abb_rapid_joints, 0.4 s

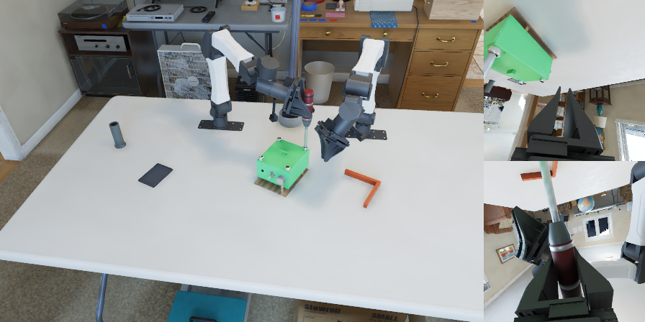R joints 44 -2 106 4 55 -10, 326 86 259, 16 96 -25, -99 17 1, 33. L joints 14 8 92 49 62 -38, 435 147 162, 32 -56 -76, 87 50 0, 14. Camera 1448 96 979, -75 -17 -64, -18 98 -5
T_ROB_R: MoveAbsJ [44.1,-1.6,105.8,3.5,54.9,-9.6], vmax, fine, tool0;
T_ROB_R: g_MoveTo 33.4;
T_ROB_L: MoveAbsJ [14.4,8.2,91.6,49.4,62.4,-38.2], vmax, fine, tool0;
T_ROB_L: g_MoveTo 14.1;

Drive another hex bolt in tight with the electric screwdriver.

T_ROB_R: MoveAbsJ [44.1,-1.5,105.8,3.5,54.8,-9.4], vmax, fine, tool0;
T_ROB_R: g_MoveTo 23.4;
